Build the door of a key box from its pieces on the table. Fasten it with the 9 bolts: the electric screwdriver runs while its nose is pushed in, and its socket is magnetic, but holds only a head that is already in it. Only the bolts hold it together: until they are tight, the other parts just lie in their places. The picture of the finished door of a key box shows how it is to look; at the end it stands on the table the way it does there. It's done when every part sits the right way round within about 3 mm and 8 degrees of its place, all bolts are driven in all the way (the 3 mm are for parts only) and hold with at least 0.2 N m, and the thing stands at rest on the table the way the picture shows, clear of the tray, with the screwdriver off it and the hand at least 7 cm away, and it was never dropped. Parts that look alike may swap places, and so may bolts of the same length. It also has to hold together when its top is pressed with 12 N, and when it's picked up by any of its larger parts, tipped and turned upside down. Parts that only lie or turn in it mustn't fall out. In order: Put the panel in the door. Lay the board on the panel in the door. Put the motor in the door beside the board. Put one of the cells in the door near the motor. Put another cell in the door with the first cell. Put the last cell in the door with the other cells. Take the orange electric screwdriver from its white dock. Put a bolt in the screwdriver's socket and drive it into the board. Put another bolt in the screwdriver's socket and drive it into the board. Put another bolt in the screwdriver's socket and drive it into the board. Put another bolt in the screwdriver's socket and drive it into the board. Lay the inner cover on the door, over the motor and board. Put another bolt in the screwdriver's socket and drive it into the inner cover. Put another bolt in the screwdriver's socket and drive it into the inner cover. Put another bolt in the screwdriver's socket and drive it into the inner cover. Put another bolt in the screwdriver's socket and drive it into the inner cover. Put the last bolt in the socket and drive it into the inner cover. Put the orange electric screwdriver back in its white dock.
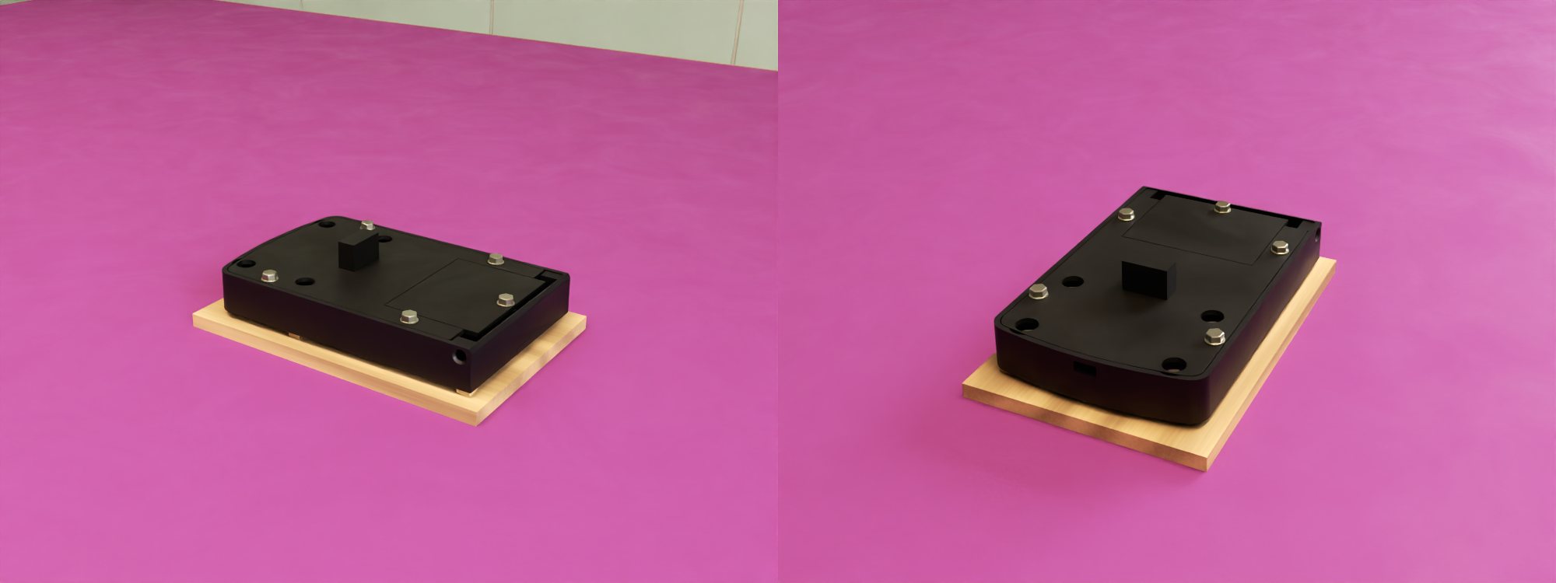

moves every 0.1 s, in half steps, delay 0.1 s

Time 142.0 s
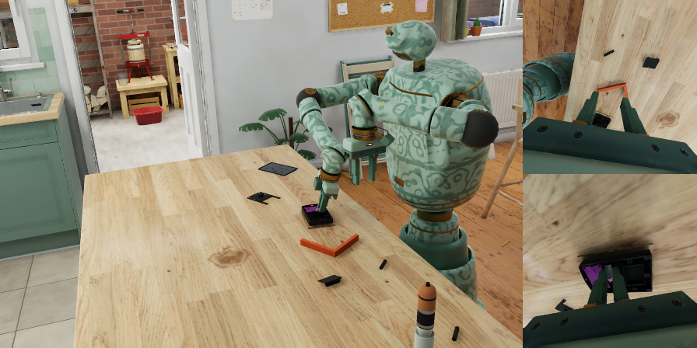C521 R542692650480596518511520403011e538608704 L566639582500600500407500463039e626592542

R501502502490500489500
R503502501490498489500
R501502502491498491500
R501500502493500490500
R500500500493500490500
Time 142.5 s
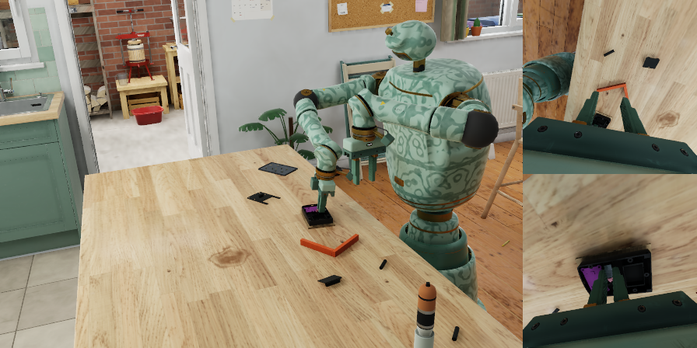C521 R542693650489599509513511401011e536611711 L566640582500600500407500463039e626592542

R500502500491498491500
R501500502491498491500
R501500502491500491500
R503502501494500492500
R503502501
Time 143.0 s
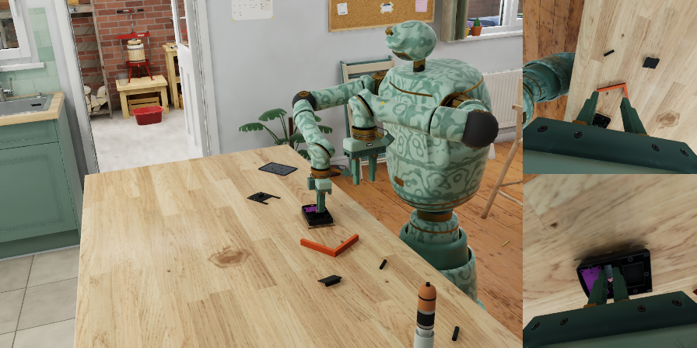C521 R542693651498600502514502401011e535614717 L566640582500600500407500463039e626592542

R503504501499500498500
R503506501
R501504502
hold
hold
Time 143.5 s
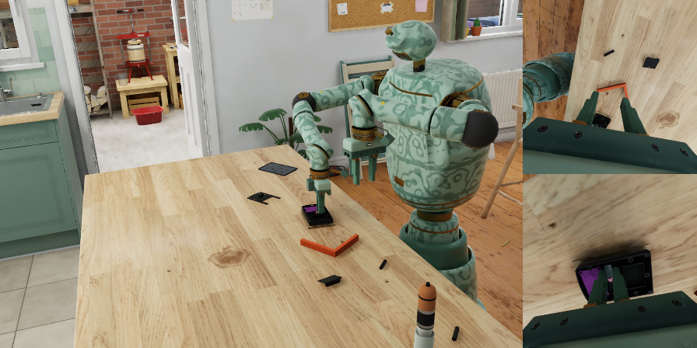C521 R542695651500600501514501401011e535615718 L566639582500600500407500463039e626592542

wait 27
R501500502500498500515
R501500502500498500505
R501500502500500500500
hold
hold
hold
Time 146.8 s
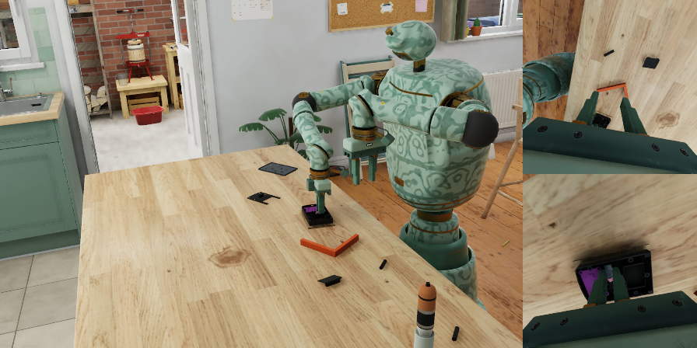C521 R542695651499600501515501401025e535615719 L566639582500600500407500463039e626592542

hold
hold
hold
hold
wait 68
R502496499 L502502499500504500500
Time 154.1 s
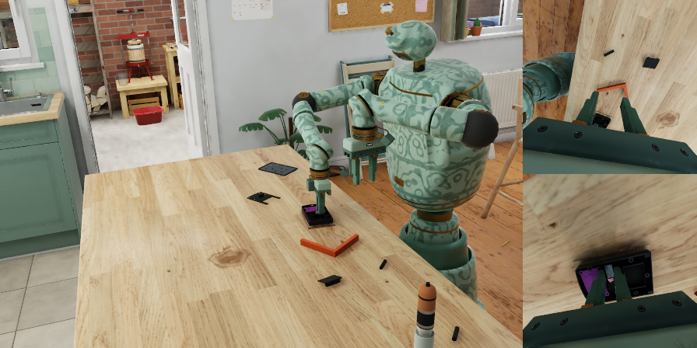C521 R542695651500600501515501401016e535615719 L566639582500600500407500463039e626592542

R502490499 L503508496500514500500
R500480500 L504518494500530500500
R500468500 L509528491500548500500
R501454502 L513536487500562500505
R500440504500496500500 L512540483500568500500
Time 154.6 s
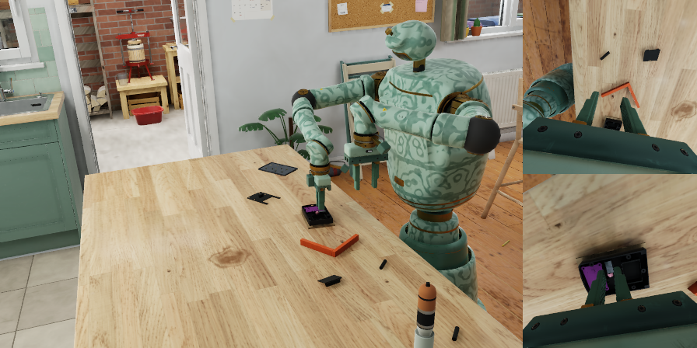C521 R542689651499600500515501401016e534613719 L568645581500600500400500491039e627596541

R496434515500486500503 L512542483500570500500
R489436541502468499500 L512542483501572502500
R483440564502452499503 L512540483501570502503
R480444575500442500500 L512540483500570500500
R480448580502438499504 L512540483498570501500
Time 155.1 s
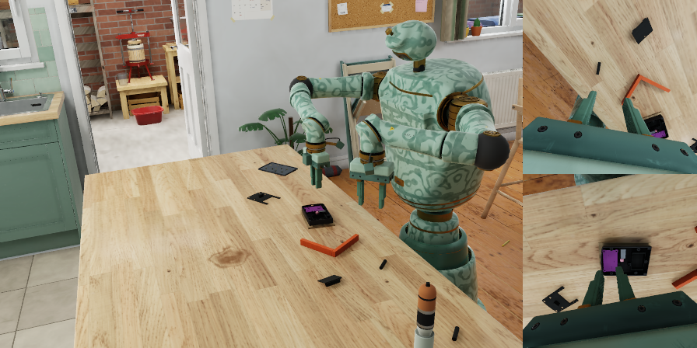C521 R539672661499600500542501409022e533602729 L570656576500600501417500555047e632605539

R481448579502438499500 L511540486498570501500
R482448581502438499503 L511540486500572500504
R481450579502438499500 L512540485500570500500
R479450578502438499504 L512540485501570502500
R477448579502438499500 L512540485501570502500
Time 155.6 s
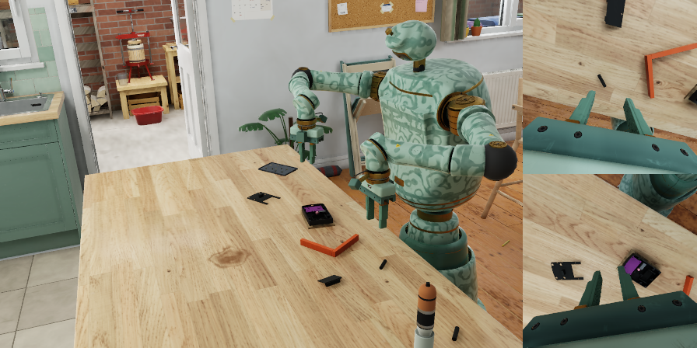C521 R533658683499600500586501448033e537598753 L573668571500600500470500595051e637612539

R475448580503438501504 L513540487500570500503
R475450580502438499500 L513540487500572500500
R478454576502440499500 L512544485500568500500
R480458566502448499500 L511548486500558500500
R484466553503458501500 L508546489501546502500
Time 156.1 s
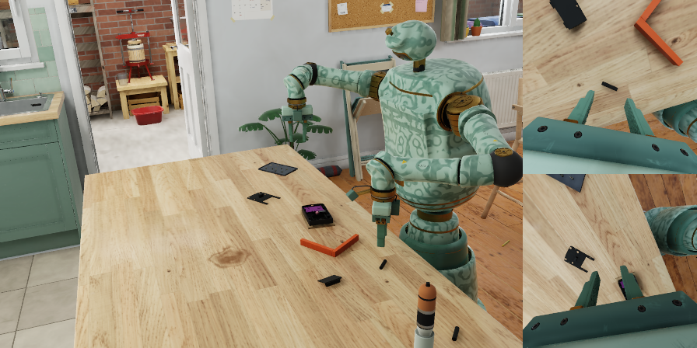C521 R527644704499600500600501503037e545597772 L577680567501600501535499594054e642617539

R490480534501474502500 L502534495499524503500e502504499
R496490520500486500503 L499520498498506501505
R497494513 L500510500
R500496504502498499500
L502500499500498500497
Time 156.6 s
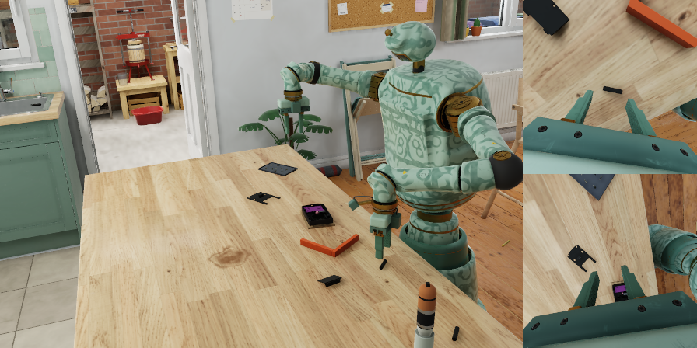C521 R525640711499600500598501521040e549597778 L577687566500600500549500587059e643619539

L500500500
hold
hold
R501498502
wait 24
L501506502
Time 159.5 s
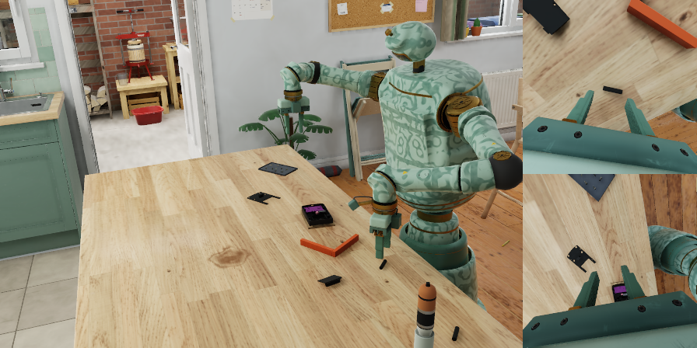C521 R525640711499600501598501521040e549597778 L577688566500600500548500588056e643619539

L502514504
L503526505
L504534507503500501500
L503532505
L503522501500500500500
